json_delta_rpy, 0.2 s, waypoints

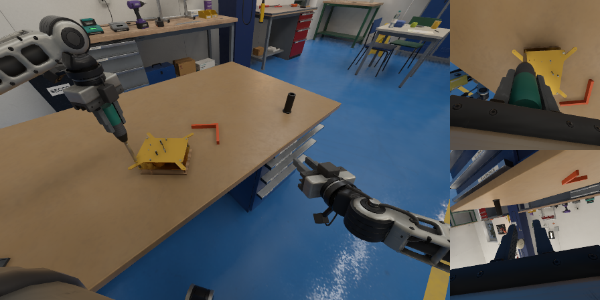R 489 -126 138, 87 38 -32, -39 92 0, 28. L 424 413 229, -1 0 -100, 100 -5 -1, 34. Base. Head 14 45. Camera 119 19 513, 69 17 -71, 24 -97 0

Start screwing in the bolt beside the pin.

{"right": {"position": {"x": -0.2, "y": -0.1, "z": -0.1}}, "left": {"rotation": {"roll": 0.0, "pitch": 0.0, "yaw": -5.0}, "grip": 0.00}, "base": {"forward": 0.1, "left": 0.0, "turn_left": 0.0}}
